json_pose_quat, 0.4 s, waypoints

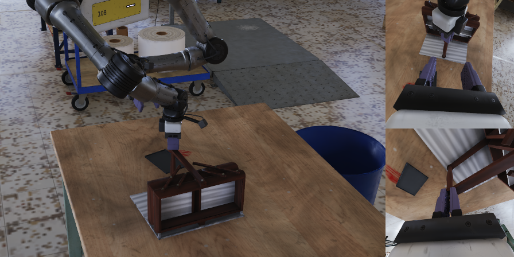R 322 24 181, 0 0 -100, 67 -74 0, 6. L 168 61 269, 82 -26 -50, -31 -95 0, 54. Base. Camera 1549 -1257 1174, -59 66 -46, 74 67 2
{"right": {"position": [0.322, 0.024, 0.181], "rotation": [0.002, -0.934, -0.358, 0.001], "gripper": 0.006}, "left": {"position": [0.168, 0.061, 0.269], "rotation": [0.076, 0.856, -0.136, 0.493], "gripper": 0.054}, "base": [0.000, 0.000, 0.000]}

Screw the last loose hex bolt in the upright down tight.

{"right": {"position": [0.323, 0.024, 0.180], "rotation": [0.002, -0.994, 0.112, 0.000], "gripper": 0.000}}
